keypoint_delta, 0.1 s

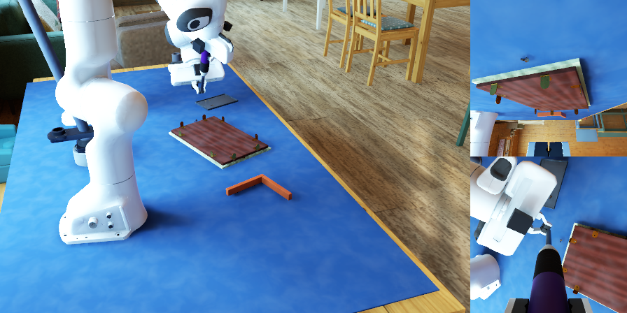R -106 478 1568, -15 87 48, 73 42 -53, 31. L -139 648 1675, 20 71 -67, 96 0 29, 1. Camera 758, -1 49 87, 100 2 0

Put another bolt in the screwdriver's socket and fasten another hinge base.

R499501501523514483477488516 L500502501496500499504500501
